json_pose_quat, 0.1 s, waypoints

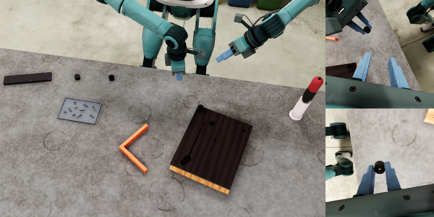R 476 56 846, -7 8 -99, 98 20 -5, 21. L 443 205 934, 4 -63 -78, -75 49 -44, 35. Base. Camera 1261 121 1830, -53 -9 -84, -17 99 0
{"right": {"position": [0.476, 0.056, 0.846], "rotation": [0.052, -0.633, -0.772, -0.011], "gripper": 0.021}, "left": {"position": [0.443, 0.205, 0.934], "rotation": [0.120, 0.395, -0.856, 0.311], "gripper": 0.035}, "base": [0.000, 0.000, 0.000]}

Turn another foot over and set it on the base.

{"right": {"position": [0.471, 0.073, 0.865], "rotation": [0.233, -0.606, -0.759, -0.049], "gripper": 0.009}, "left": {"position": [0.454, 0.180, 0.953], "rotation": [0.162, 0.476, -0.752, 0.426]}}
